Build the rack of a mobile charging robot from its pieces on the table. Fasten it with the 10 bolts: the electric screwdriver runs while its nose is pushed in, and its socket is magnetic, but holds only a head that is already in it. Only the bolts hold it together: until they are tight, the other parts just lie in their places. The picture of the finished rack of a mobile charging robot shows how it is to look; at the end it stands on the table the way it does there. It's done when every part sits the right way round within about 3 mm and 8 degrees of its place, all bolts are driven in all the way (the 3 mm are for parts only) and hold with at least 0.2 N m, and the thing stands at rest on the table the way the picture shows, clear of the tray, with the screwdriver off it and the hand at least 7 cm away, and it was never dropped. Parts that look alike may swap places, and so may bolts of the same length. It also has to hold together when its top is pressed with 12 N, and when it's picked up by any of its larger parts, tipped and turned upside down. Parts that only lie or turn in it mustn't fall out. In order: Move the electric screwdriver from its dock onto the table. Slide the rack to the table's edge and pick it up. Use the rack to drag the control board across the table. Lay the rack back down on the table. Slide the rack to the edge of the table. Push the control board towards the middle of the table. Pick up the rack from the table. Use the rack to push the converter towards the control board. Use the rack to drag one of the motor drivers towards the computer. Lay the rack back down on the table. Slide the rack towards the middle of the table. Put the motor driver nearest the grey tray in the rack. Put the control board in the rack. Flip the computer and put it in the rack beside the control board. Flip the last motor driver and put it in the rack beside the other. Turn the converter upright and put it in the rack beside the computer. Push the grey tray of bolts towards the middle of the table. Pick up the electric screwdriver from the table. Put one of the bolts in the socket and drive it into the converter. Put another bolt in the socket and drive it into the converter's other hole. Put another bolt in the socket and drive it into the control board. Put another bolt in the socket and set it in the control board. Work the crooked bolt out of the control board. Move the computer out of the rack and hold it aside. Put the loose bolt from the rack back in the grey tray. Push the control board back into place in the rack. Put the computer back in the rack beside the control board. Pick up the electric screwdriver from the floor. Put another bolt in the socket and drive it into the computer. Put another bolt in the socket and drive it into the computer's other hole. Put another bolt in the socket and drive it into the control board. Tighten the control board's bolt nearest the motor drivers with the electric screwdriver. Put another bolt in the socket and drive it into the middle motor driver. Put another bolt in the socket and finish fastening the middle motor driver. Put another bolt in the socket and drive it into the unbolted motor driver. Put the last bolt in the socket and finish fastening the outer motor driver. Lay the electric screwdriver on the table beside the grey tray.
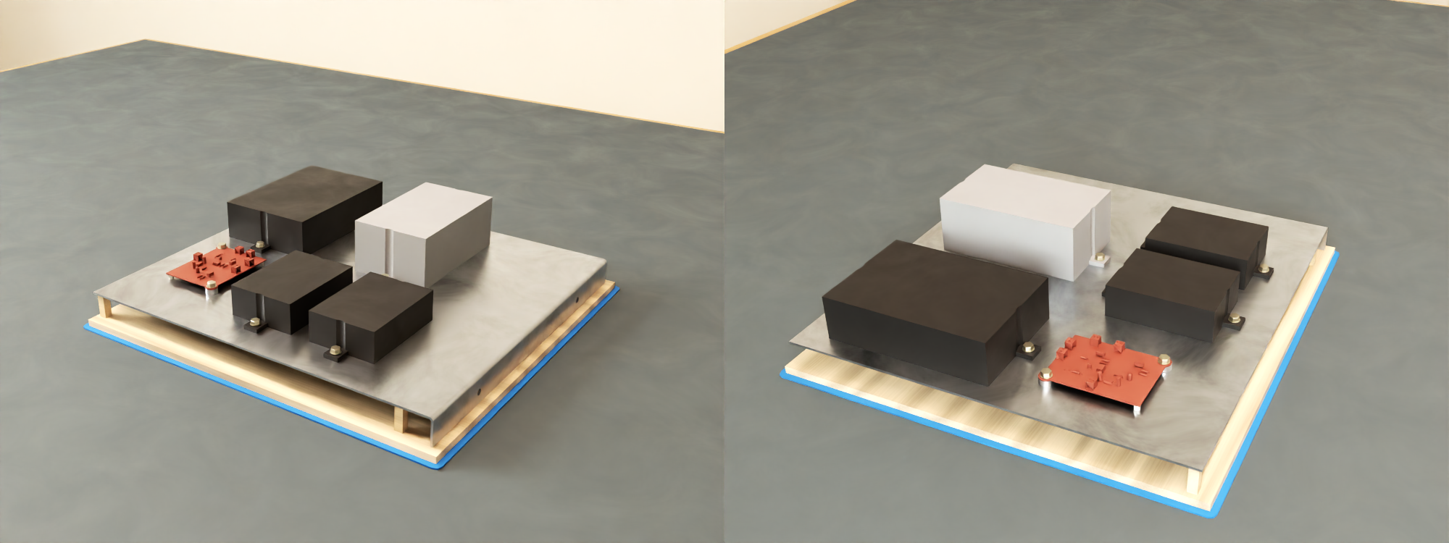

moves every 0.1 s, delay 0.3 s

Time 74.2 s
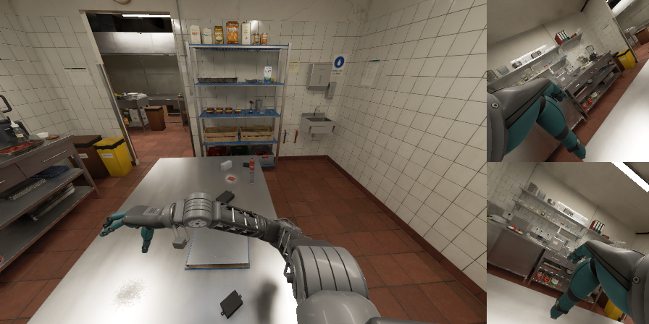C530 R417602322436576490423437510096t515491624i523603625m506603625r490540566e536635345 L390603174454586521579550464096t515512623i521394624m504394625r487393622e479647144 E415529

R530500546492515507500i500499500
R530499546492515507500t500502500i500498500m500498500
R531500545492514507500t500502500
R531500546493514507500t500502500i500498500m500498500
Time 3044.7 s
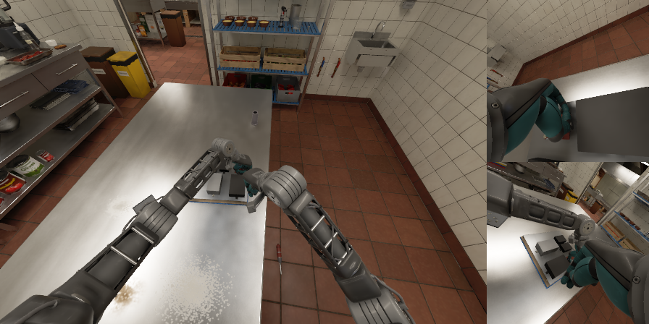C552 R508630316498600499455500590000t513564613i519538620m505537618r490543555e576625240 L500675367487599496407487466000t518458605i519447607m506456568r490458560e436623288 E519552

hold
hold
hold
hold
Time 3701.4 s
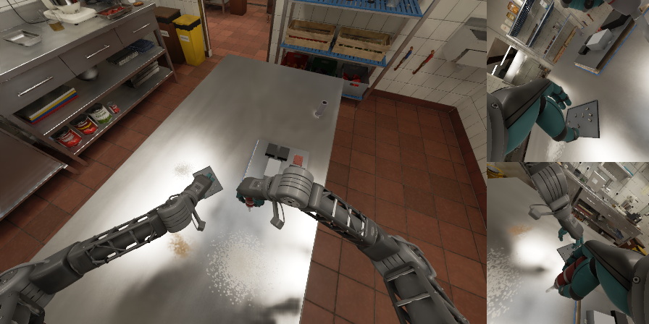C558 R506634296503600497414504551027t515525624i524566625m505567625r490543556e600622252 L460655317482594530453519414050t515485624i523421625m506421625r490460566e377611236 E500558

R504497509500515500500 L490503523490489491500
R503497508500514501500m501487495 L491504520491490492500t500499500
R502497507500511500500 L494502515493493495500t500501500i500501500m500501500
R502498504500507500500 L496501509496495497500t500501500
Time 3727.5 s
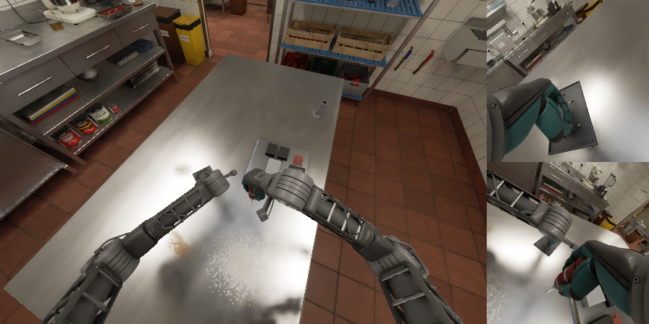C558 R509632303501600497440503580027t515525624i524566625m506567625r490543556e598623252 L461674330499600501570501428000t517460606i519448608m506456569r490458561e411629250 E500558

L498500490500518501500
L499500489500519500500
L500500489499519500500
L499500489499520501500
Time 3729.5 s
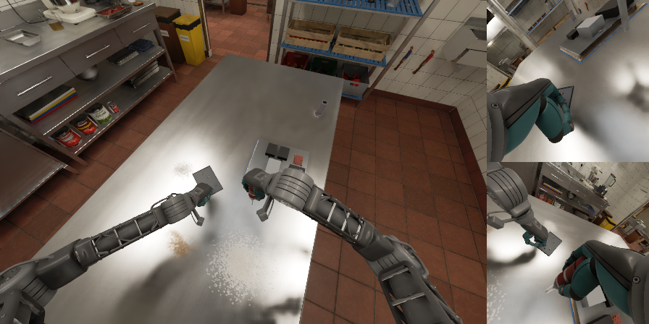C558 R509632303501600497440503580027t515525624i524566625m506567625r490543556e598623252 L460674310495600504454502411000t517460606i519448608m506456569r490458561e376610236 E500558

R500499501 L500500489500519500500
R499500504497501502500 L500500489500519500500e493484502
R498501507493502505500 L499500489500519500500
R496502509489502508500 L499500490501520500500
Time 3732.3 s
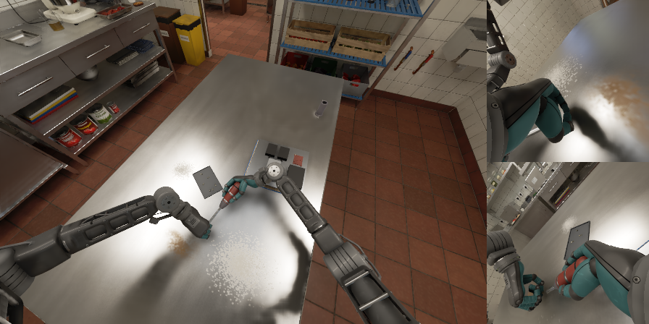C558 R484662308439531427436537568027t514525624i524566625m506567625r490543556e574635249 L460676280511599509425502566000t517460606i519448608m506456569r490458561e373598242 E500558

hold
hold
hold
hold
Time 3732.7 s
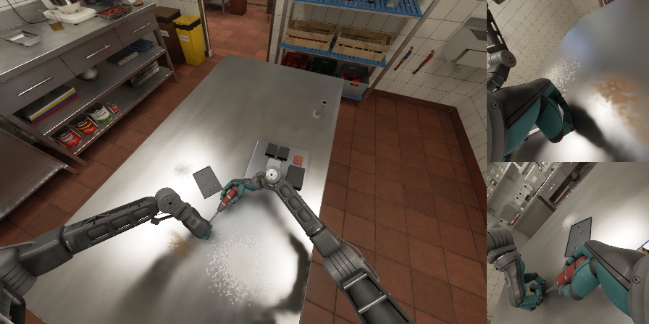C558 R483664306439531427436537568027t515525624i524566625m506567625r490543556e573636247 L460678279511599509425502566000t517460606i519448608m506456569r490458561e373599243 E500558

hold
hold
R500499500
hold
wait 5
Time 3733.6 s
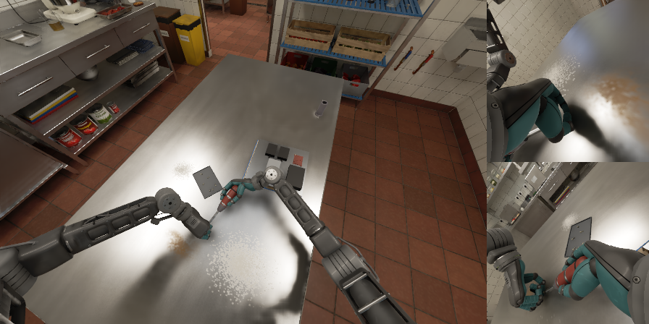C558 R483664306439531427436537568027t515525624i524566625m506567625r490543556e573636247 L460678279511599509425502566000t517460606i519448608m506456569r490458561e373599243 E500558

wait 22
Rt505531489
hold
hold
hold
hold
hold
hold
hold
hold
hold
hold
hold
hold
R499500500
R497501498
R495501496
R494502494
R495502495
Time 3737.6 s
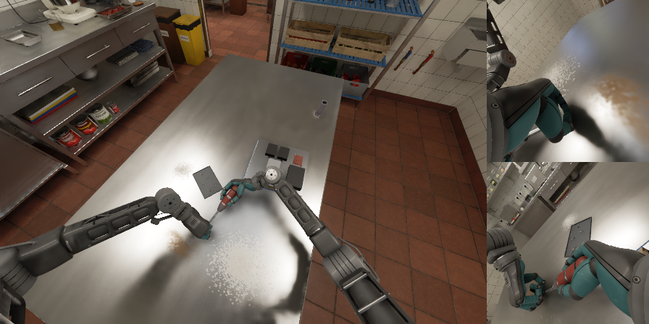C558 R482664306439531427436537568027t515525624i524566625m506567625r490543556e573636247 L460678279511599509425502566000t517460606i519448608m506456569r490458561e373599243 E500558

hold
hold
hold
hold
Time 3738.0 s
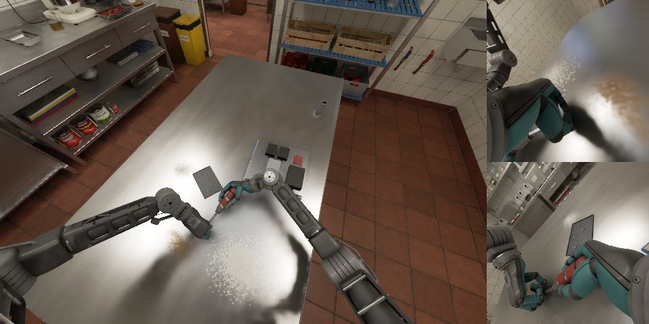C558 R480666304439531427436537568027t515525624i524566625m506567625r490543556e573637246 L460678279511599509425502566000t517460606i519448608m506456569r490458561e373599243 E500558

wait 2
Li501503498
Lt500497499i501505497
Lm500500499r500500499
hold
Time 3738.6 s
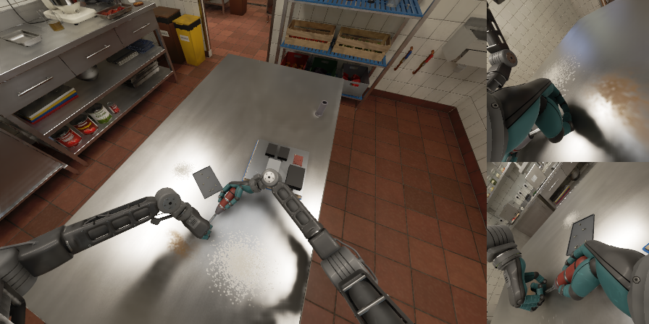C558 R480666304439531427436537568027t515525624i524566625m506567625r490543556e573637246 L460678279511599509425502566000t517460606i519448608m506456569r490458561e373599243 E500558

hold
Rt504531489
hold
hold
hold
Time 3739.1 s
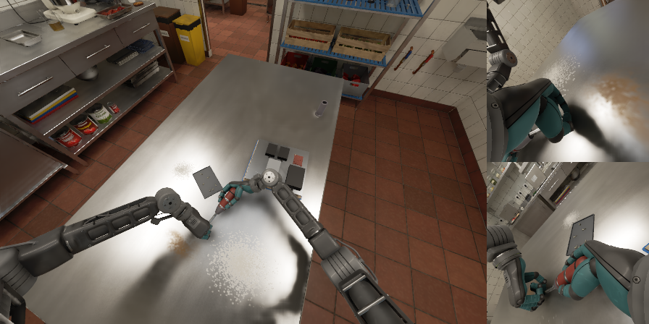C558 R480666304439531427436537568027t515525624i524566625m506567625r490543556e573637246 L460678279511599509425502566000t517460606i519448608m506456568r490458560e373599243 E500558

Lm500500499
hold
R499500500
R499500499
R498500498
R498499497
R498499497 L500500500502500498500
R497499497 L499501501505500496500
R496500497 L499499500507500494500
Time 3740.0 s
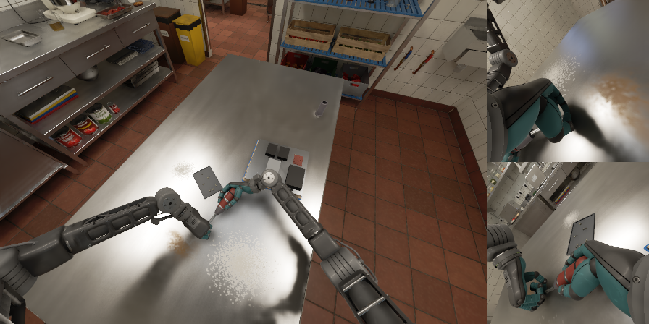C558 R480666303439531427436537568027t515525624i524566625m506567625r490543556e573637246 L460678279511599509425502566000t517460606i519448608m506456567r490458560e373599243 E500558

R496500496 L499499500508500493500
R496500496 L500499500508500493500
R496500495 L500500501508500493500t500496498i501506496r500500499
R495500495 Lt499495498m500499499r500499498
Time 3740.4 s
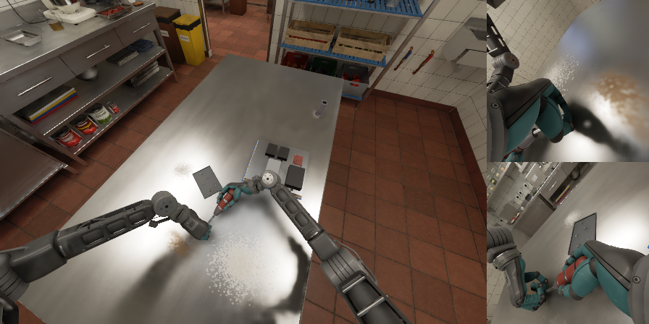C558 R479666302439531427436537568027t515525624i524566625m506567625r490543556e572637245 L460678279517597516425502566000t518460607i519448608m506456567r490458560e372598240 E500558

R495500494 L501499502502500498500t499494497i501507495m500499498
R496500495 Lm500500497r500499498
Rt506531489 Lm500500497
L502500503r500499498
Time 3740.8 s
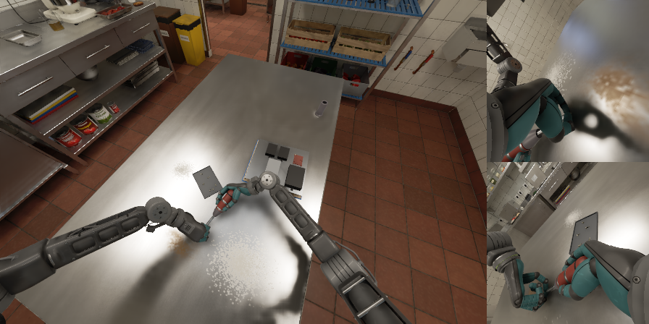C558 R478666301439531427437537568027t514525624i524566625m506567625r490543556e572638245 L459678279524594524425502566000t519461607i519448608m506456566r490458558e369597235 E500558

L501499503t500493496i501504499
L502500502
L502500502
hold
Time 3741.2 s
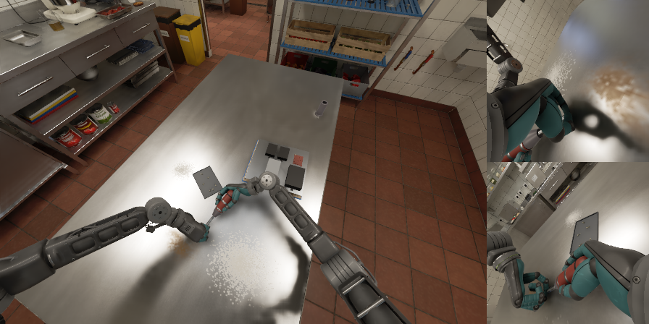C558 R478665301439531427437536568027t514525624i524566625m506568625r490543556e572638244 L459678279524594524425502566000t519461607i520450606m506455563r490457556e369597235 E500558

Rt507531489
R498501498 Lt499495498i500503499
R500501500 Lt499496498i500502499m500500501r500501501
R501500501 Lt499497499i500501500m500500502r500501502
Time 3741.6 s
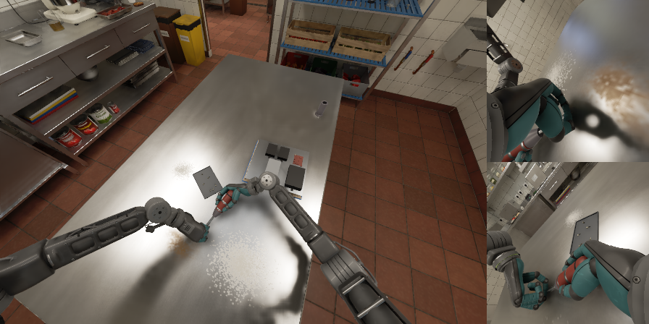C558 R478665301439531427437536568027t514525624i523566625m506568625r490543556e573638244 L459678279524594524425502566000t519460606i520450606m506455563r490456556e369597235 E500558

R501500501 Lt498502500i499496501m500501506r500501505
R501500501 Lt498506500i498491501m500500506r500501505
Lt498507501i498490501m500500506r500501505
Lt498507501i498491501m500500506r500501505
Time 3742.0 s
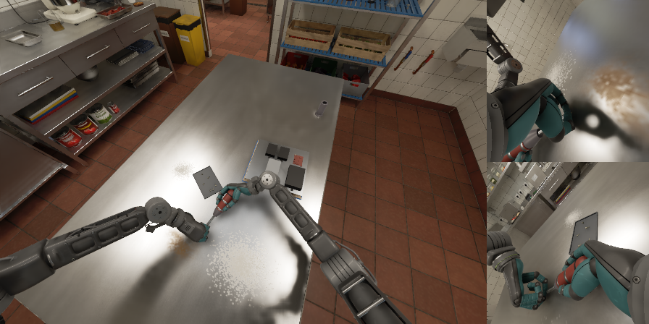C558 R478666302440531427436537568027t515525624i523566625m506567625r490543556e572638245 L459678280524594524425502566000t519460606i520450607m506456565r490457557e369597235 E500558

Lm500501504r500501504
Lt500501500i500499500m500500502r500501503
Lm500500501
Li500501500
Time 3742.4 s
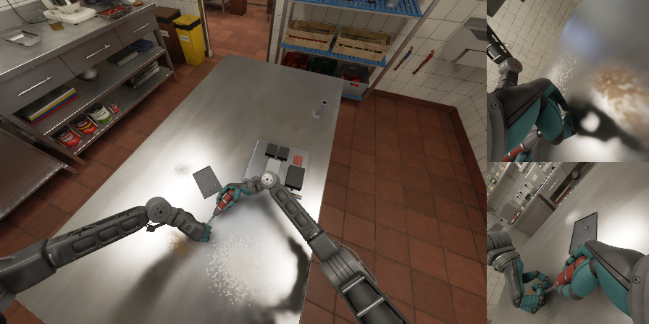C558 R478666302439531427436537568027t516525624i524566625m506567625r490543556e572638245 L460678280524594524425502566004t517467606i518439608m506456573r490459564e369597235 E500558

Rt504531489
hold
hold
hold
hold
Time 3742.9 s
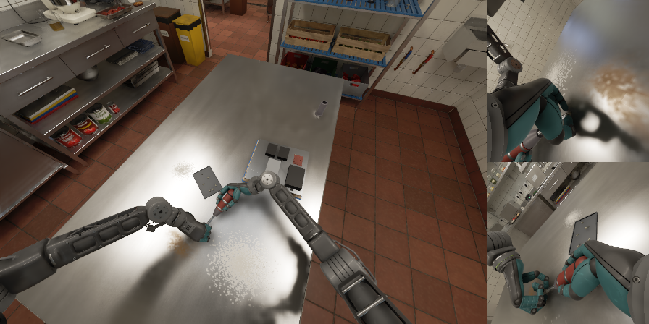C558 R478666302439531427436537568027t515525624i524566625m506567625r490543556e572638245 L460678280524594524425502566004t517467606i518439608m506457574r490460566e369597235 E500558

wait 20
Rm500487495
hold
hold
hold
hold
hold
hold
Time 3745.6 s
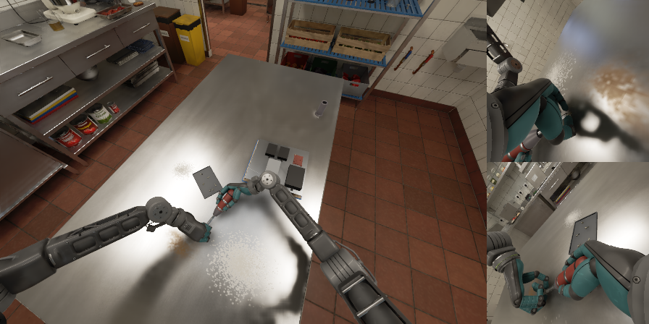C558 R478666302439531427436537568027t515525624i524566625m506567625r490543556e572638245 L460678280524594524425502566004t517467606i518439608m506457574r490460566e369597235 E500558

hold
hold
hold
hold
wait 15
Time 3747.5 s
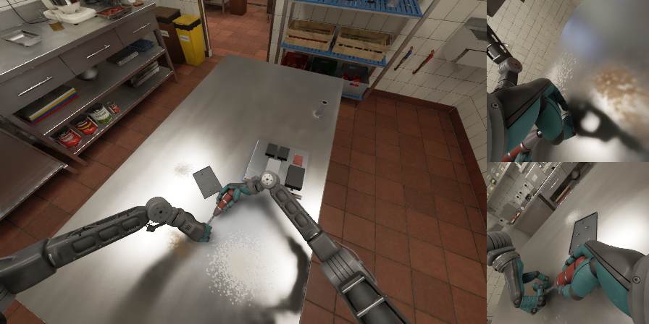C558 R478666302439531427436537568027t515525624i524566625m506567625r490543556e572638245 L460678280524594524425502566004t517467606i518439608m506457574r490460566e369597235 E500558

hold
hold
hold
hold
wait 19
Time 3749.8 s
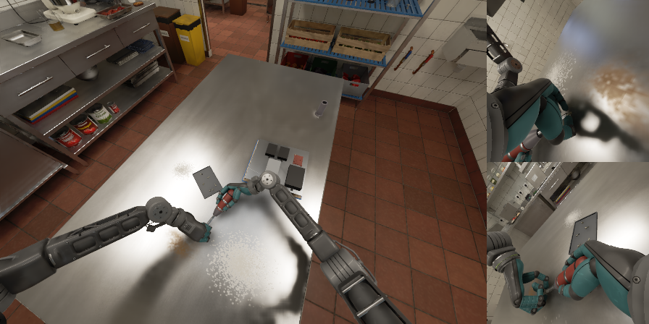C558 R478666302439531427436537568027t515525624i524566625m506567625r490543556e572638245 L460678280524594524425502566004t517467606i518439608m506457574r490460566e369597235 E500558

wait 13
Rm500487496
Rt504531489
hold
hold
hold
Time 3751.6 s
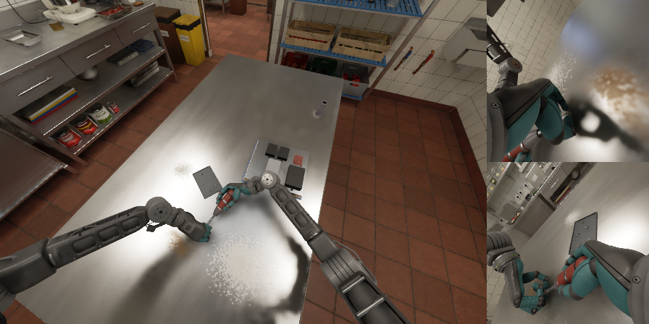C558 R478666302439531427436537568027t515525624i524566625m506568625r490543556e572638245 L460678280524594524425502566004t517467606i518439608m506457574r490460566e369597235 E500558

hold
hold
hold
hold
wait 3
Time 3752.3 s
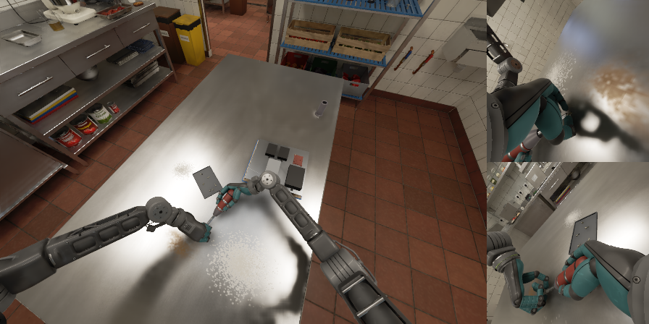C558 R478666302439531427436537568027t515525624i524566625m506568625r490543556e572638245 L460678280524594524425502566004t517467606i518439608m506457574r490460566e369597235 E500558

hold
hold
Rm500486495
hold
Rt505531489
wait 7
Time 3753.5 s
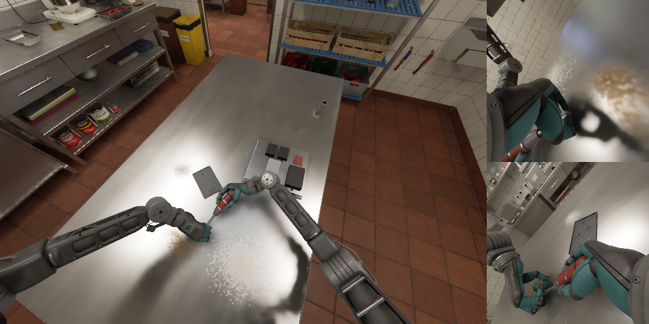C558 R478666302439531427436537568027t515525624i524566625m507568625r490543556e572638245 L460678280524594524425502566004t517467606i518439608m506457574r490460566e369597235 E500558

hold
Rm499486495
Rt506531489
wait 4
Rt504531489
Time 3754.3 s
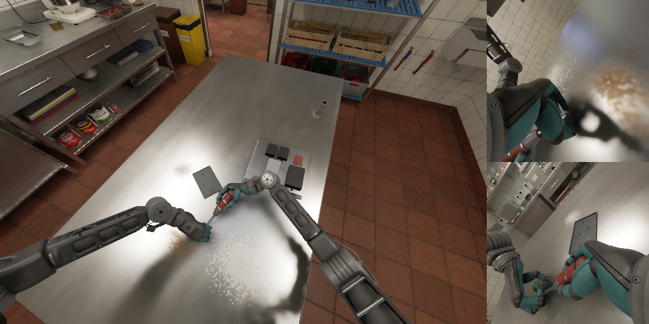C558 R478666302439531427436537568027t516525624i524566625m506567625r490543556e572638245 L460678280524594524425502566004t517467606i518439608m506457574r490460566e369597235 E500558

hold
hold
hold
hold
hold
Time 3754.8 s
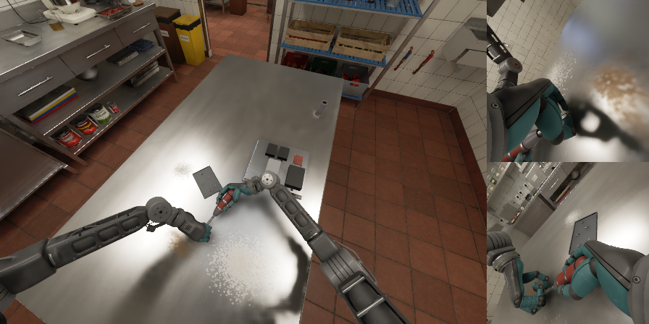C558 R478666302439531427436537568027t516525624i524566625m506567625r490543556e572638245 L460678280524594524425502566004t517467606i518439608m506457574r490460566e369597235 E500558

hold
Lt500499500
R505494505 Lt500498499i500503499m500500499r500500499
R510487511 Lt501495498i501505498m500500497r500500497
R515479514501500499500 Lt501494497i501506497
R517474514503500497500 L500498501m500500497r500500497
R522468514505501494500t504531489 L500489500t499502502i499497502m500500502r500500502
R528465515507502491500 L500479501500499500500r500500503
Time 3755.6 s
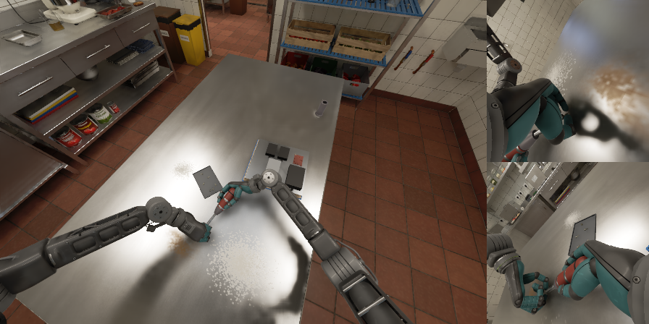C558 R480664304439531427436537568027t516525624i524566625m506567625r490543556e573637246 L460678280524594524425502566001t518465606i518441607m506457573r490460565e369597235 E500558

R535468518510503489500 L500478505500494500500
R539476520511503487500e531483510 L500485508499488500500m500500501
R541480521511503487500 L499493510498483501500t500501500m500500501
R542481522511503487500t503531489 L499498511498481501500
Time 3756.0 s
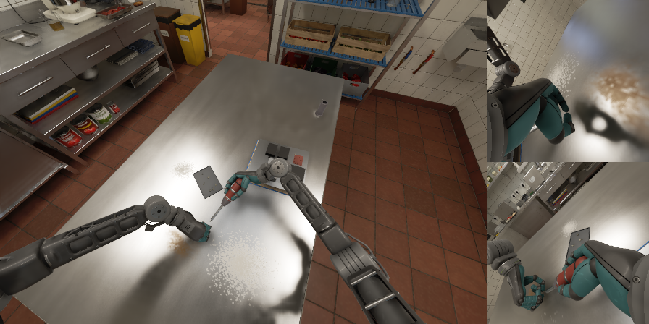C558 R489652310441540430440537571027t516525624i524566625m506567625r490543556e580633250 L460674280524594525425502566000t518464606i518442607m506457573r490460565e368596235 E500558

R542478522512503487500 L499499512498481500500
R541477521512503486500 L499500512498481500500
R541477520511503486500 L499500513498481501500
R540477520511503486500 L500501512498481501500
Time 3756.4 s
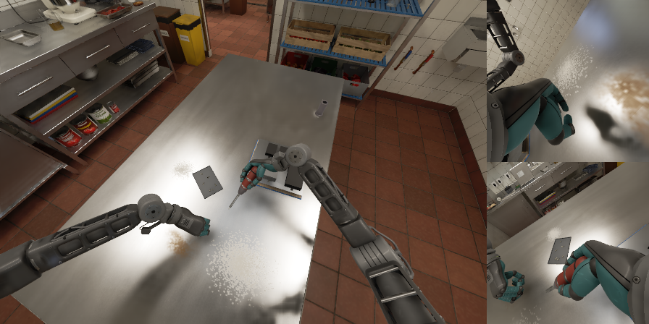C558 R506643319447561441451535580027t516525624i524566625m506567625r490543556e592626253 L459669284518595527413502549001t517465606i518441608m506457574r490460566e366593233 E500558

R539477520512503486500 L500500512498481500500
R537477520512503486500 L499500512498480500500e499497501
R537479518512503486500 L499500512499480501500
R537481518512504487500 L499499513499481501500
